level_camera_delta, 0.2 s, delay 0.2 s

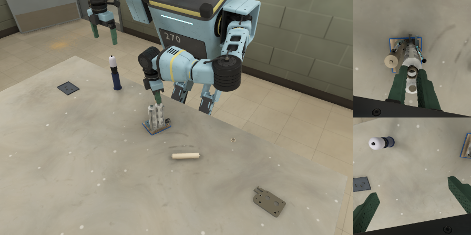R -320 493 1067, 0 100 0, 81 0 -58, 110. L -82 685 868, 9 99 3, 32 0 -95, 17. Base. Camera 853, 0 67 74, 100 0 0

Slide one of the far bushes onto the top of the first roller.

R500500500 L497506499509500474483 B500500500
